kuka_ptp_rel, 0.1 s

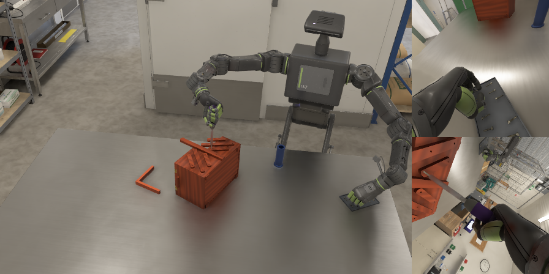R joints 101 52 -90 53 -34 54 30, 702 -343 1130, 95 14 -27, -20 96 -20, 0, tips 35 62 103, 20 35 71, 5 34 70, -9 31 66, -21 38 55. L joints 55 43 -52 56 101 -72 -48, 551 288 783, -22 -19 -96, -63 78 0, 0, tips 18 -35 106, 19 -58 108, 7 -43 74, -10 -40 66, -22 -39 60. Torso joints 369. Base. Camera 1996 96 2090, -76 -27 -60, -34 94 1

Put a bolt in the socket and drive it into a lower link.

R: PTP_REL {A1 0.26, A2 0.51, A3 -0.08, A4 0.81, A5 -0.18, A6 -0.14, A7 0.40}
L: GRIP(0.9)
